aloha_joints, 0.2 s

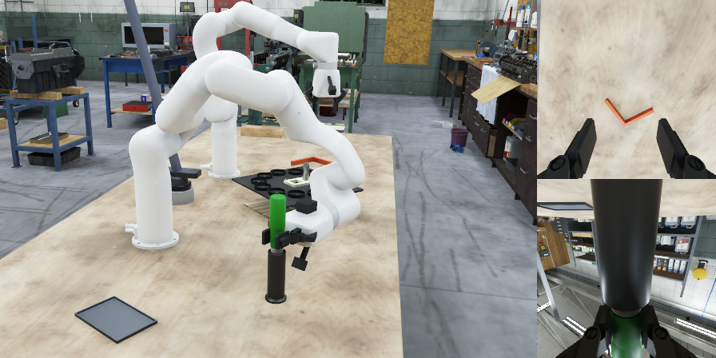R joints -5 39 6 109 -66 108 -27, 440 -557 146, -49 -87 0, 87 -49 0, 28. L joints 3 -18 -17 129 -5 68 -82, 430 442 260, 0 -1 -100, -94 -34 0, 70. Camera 630 -1581 596, -19 94 -29, 98 21 2
[0.045, -0.312, -0.303, 2.252, -0.093, 1.192, -1.435, 0.79, -0.084, 0.679, 0.110, 1.904, -1.148, 1.888, -0.473, 0.32]

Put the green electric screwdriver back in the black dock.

[0.045, -0.312, -0.303, 2.252, -0.092, 1.193, -1.436, 0.79, -0.085, 0.678, 0.111, 1.905, -1.149, 1.888, -0.474, 0.62]
